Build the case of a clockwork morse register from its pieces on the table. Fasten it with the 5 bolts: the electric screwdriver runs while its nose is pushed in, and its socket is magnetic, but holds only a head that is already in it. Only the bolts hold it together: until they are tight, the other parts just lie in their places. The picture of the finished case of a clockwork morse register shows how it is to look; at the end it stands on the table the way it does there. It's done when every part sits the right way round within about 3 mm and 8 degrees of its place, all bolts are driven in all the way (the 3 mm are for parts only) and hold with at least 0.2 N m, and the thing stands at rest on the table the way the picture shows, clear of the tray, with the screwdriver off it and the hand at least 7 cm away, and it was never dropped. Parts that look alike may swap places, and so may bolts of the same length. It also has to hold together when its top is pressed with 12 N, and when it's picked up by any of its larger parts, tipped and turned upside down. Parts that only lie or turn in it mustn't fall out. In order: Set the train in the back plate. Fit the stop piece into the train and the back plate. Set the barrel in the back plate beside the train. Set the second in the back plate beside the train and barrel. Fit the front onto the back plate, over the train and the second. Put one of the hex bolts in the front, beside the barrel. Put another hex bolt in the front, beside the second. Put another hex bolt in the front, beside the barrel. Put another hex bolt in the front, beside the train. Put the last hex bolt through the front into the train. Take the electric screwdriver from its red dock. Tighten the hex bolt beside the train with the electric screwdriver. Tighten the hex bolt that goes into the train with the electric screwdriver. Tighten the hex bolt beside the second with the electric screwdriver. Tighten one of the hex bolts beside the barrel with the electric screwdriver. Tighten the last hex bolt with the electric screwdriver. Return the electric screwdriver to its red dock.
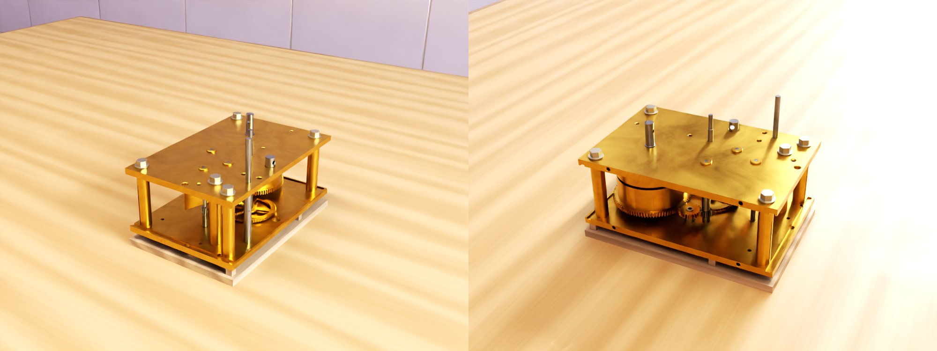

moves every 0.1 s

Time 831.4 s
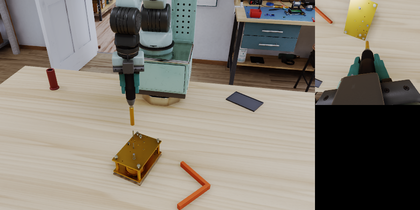C534 R478623441500600501400500494033e491506497

R515510489
R507508494
R502505499
hold
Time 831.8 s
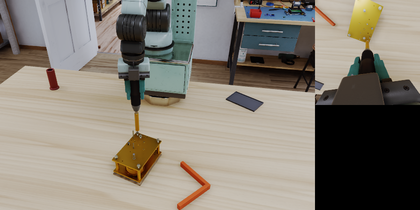C534 R481627439500600501400500494033e492508493

hold
hold
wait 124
R500501500
R500503500
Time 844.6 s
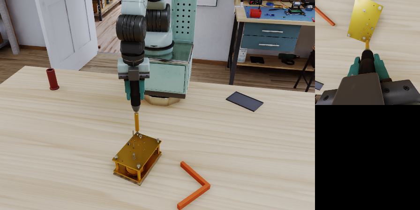C534 R481627439500600501400500494033e492508493

R500504500
R500504500
R500504500
R500504500
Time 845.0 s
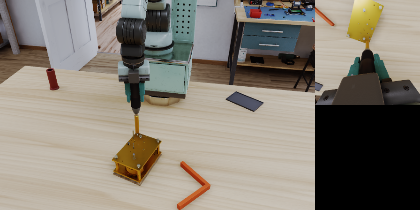C534 R481629439500600501400500494033e492509491

R500504500
R500505500
hold
hold
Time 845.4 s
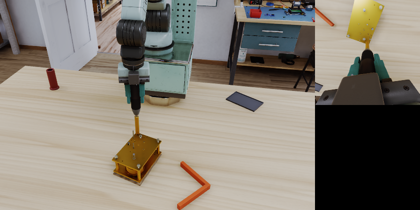C534 R481630439500600501400500494033e491510491

R500502500
R500503500
R500504500
hold
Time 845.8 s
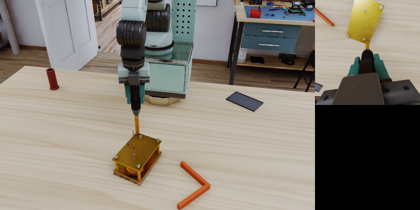C534 R481631439500600501400500494033e491510490

hold
R500503501
R500504501
hold
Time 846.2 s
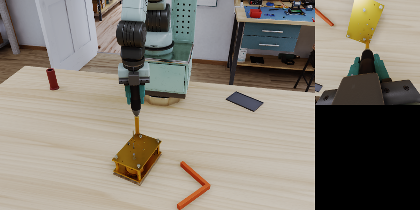C534 R481631439500600501400500494033e491510490

hold
R500504500
hold
hold
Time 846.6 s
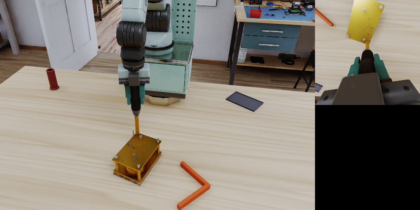C534 R481631439500600501400500494033e491510490

hold
R500504501
hold
hold
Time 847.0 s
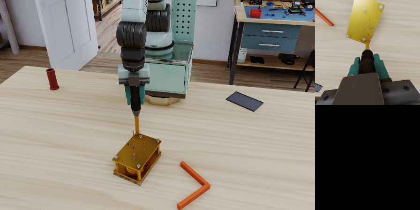C534 R481632439500600501400500494033e491510490

hold
R500504500
hold
hold
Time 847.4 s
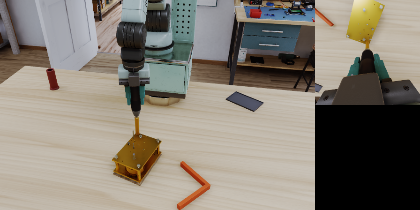C534 R481632439500600501400500494033e491510489

hold
R500504501
hold
hold
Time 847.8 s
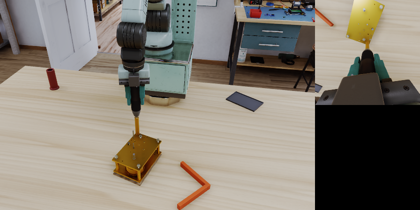C534 R481632439500600501400500494033e491510489

hold
R500504500
hold
hold
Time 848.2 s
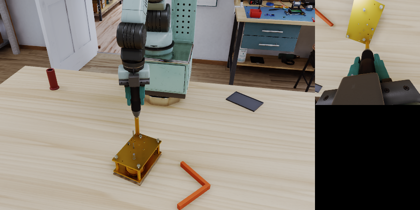C534 R481632439500600501400500494033e491511489

hold
R500504501
hold
hold
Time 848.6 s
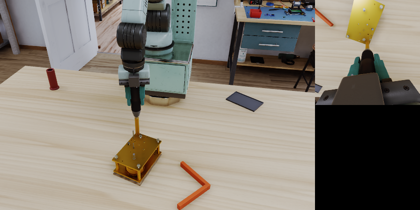C534 R481632439500600501400500494033e491511489

hold
R500504500
hold
hold
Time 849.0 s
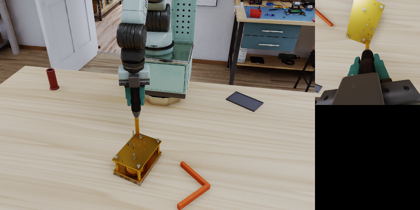C534 R481633439500600501400500494033e491511489

hold
R500504501
hold
R500504500500501500500
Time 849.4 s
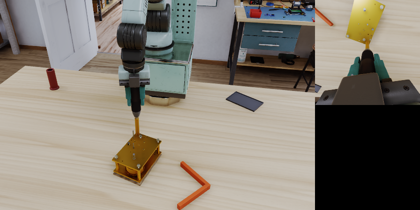C534 R481633439500600501400500494033e491511489

hold
hold
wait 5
Re490502499
hold
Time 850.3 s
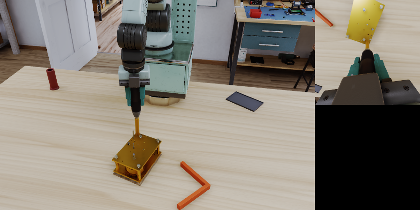C534 R481633439500600501400500494033e490511489

hold
hold
hold
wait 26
R500503501
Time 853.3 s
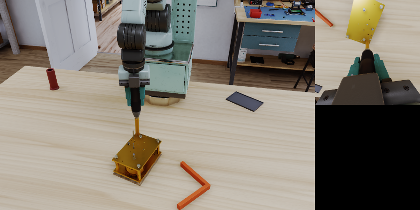C534 R481633439500600501400500494033e489511489

R500500500
R499496500
R500490500
R500486500
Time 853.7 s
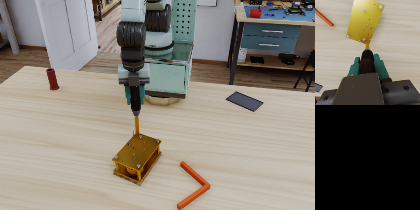C534 R481631439500600501400500494033e489510491

R503485497
R505488493
R507494491
R507498491
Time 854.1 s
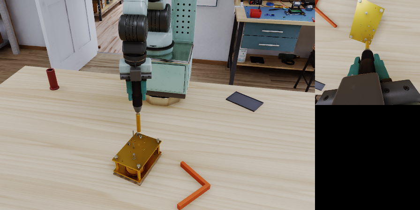C534 R483626436500600501400500494033e490509492

R505500494
R502501498499500500500
hold
hold
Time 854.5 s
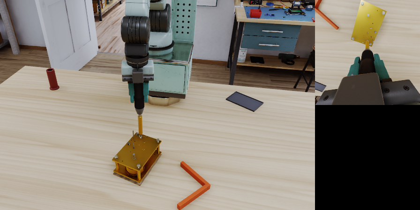C534 R484627435500600500400500494033e491509491

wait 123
R500500500
R499502500
R499504501
R500504501
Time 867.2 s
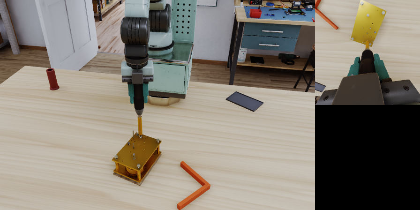C534 R484628435500600500400500494033e491510491

R500504500
R500505499
R500505500
R500505500
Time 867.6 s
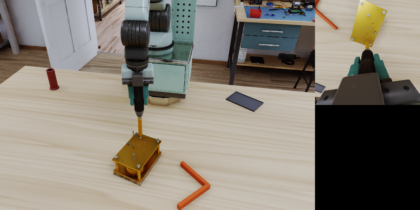C534 R484630435500600500400500494033e490511489

hold
hold
R500502501
R500503501
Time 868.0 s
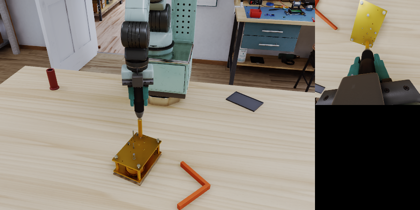C534 R484630435500600500400500494033e490511489

R500503500
R500503500
hold
R500504501
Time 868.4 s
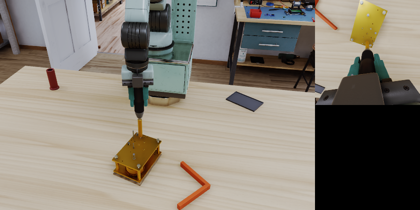C534 R484631435500600500400500494033e490511489

hold
hold
R500503500
R500504500
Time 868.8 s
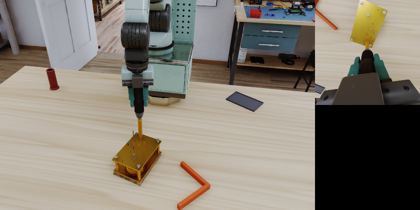C534 R484631435500600500400500494033e490511488

hold
hold
R500504501
hold
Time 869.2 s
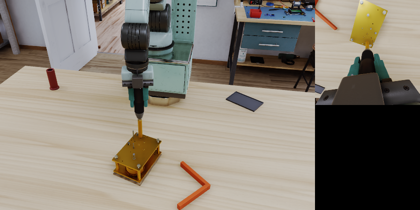C534 R484631435500600500400500494033e490511488

hold
hold
R500504500
hold
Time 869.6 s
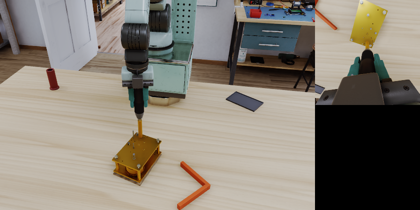C534 R484632435500600500400500494033e490511488

hold
R500504501
hold
hold
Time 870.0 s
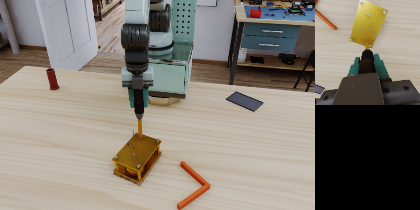C534 R484632435500600500400500494033e490511488

R500504500
hold
hold
R500504501
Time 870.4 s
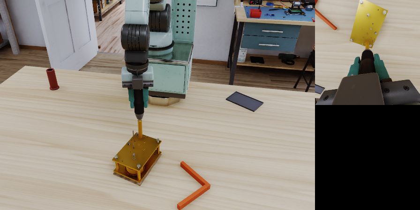C534 R484632435500600500400500494033e490512488

hold
R500504501
hold
hold
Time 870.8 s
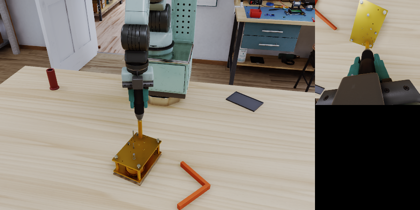C534 R484632435500600500400500494033e490512488

R500504500
hold
hold
R500504501
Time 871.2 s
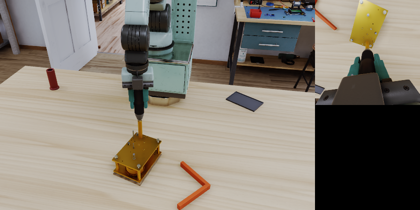C534 R484633435500600500400500494033e490512487

hold
hold
hold
R500504500
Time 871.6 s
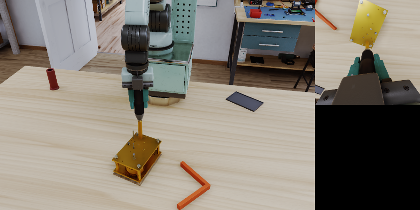C534 R484633435500600500400500494033e490512487

hold
R500504501
hold
hold
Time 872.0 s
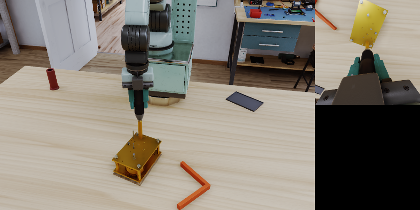C534 R484633435500600500400500494033e490512487

hold
hold
hold
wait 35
R500501501
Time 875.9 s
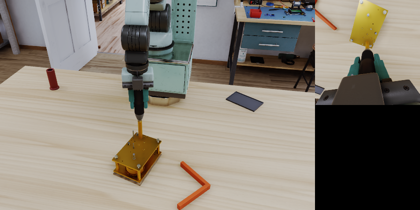C534 R484633435500600500400500494033e490512487

R500497501
R500492501
R500488501
R503484499
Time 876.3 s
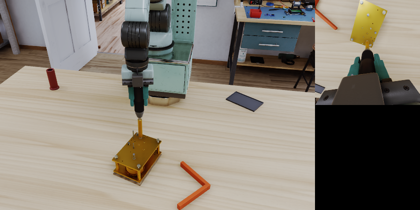C534 R484630435500600500400500494033e490510490

R508486496
R519491492
R529495488501500500500
R532498488
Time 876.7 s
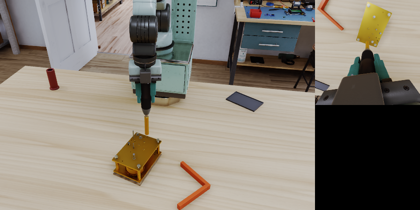C534 R492626432500600501400500494033e494510490

R528501491
R518502494
R508503497
hold
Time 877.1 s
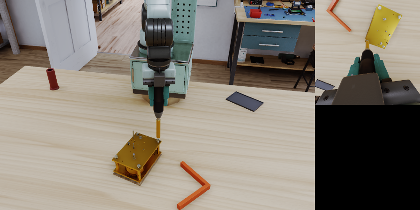C534 R500627429500600501400500494033e497511487

hold
R500499500
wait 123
R500500500
R499502500
R499504500
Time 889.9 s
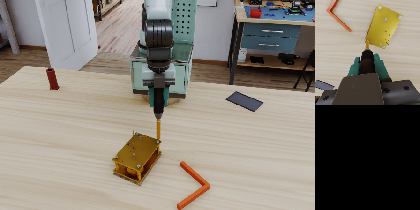C534 R500627429500600501400500494033e497512487

R499505500
R500505500
R500505500
R500505500
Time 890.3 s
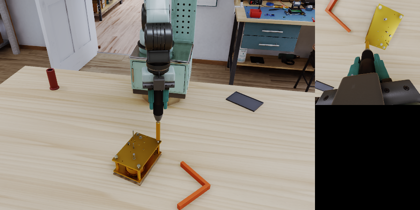C534 R500630429500600501400500494033e497513485

hold
hold
R500504501
R500503501
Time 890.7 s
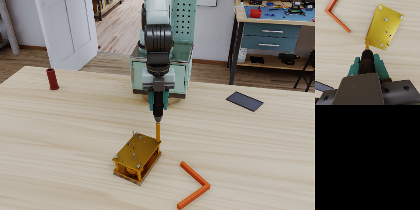C534 R500630429500600501400500494033e497513485

hold
R500503501
R500504501
hold
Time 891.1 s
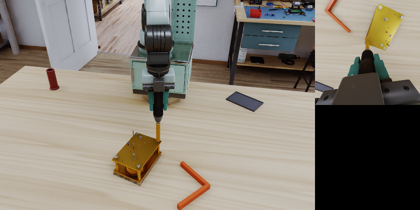C534 R500631429500600501400500494033e497513485

R500504501
hold
hold
R500504501
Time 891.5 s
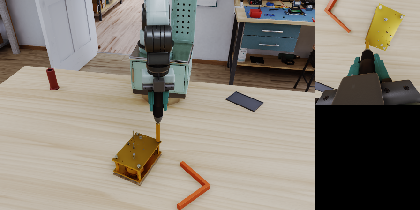C534 R500631429500600501400500494033e497513485

hold
R500504501
R500504501
R500504501
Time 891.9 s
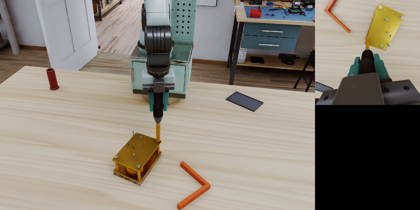C534 R500631429500600501400500494033e497513484

R500504501
R500505501
hold
hold
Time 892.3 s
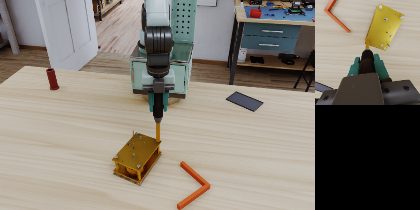C534 R500632429500600501400500494033e497513484

hold
hold
hold
R500504501
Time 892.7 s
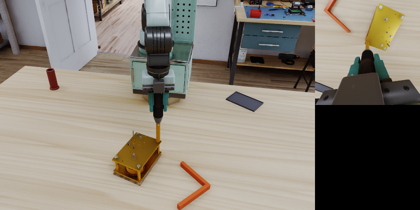C534 R500632429500600501400500494033e497513484

hold
R500504501
hold
R500504501
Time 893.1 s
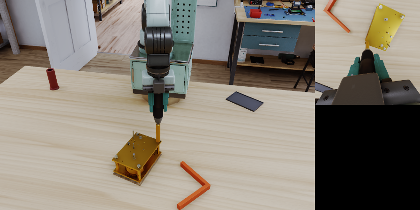C534 R500632429500600501400500494033e497513484

hold
R500504501
hold
R500504501
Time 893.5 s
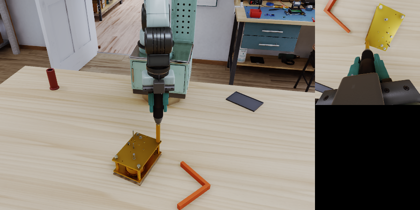C534 R500632429500600501400500494033e497514484

hold
R500504501
hold
R500504501
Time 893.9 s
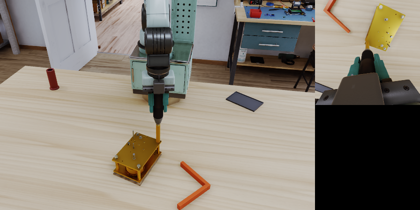C534 R500632429500600501400500494033e497514484

hold
R500504501
hold
R500504501
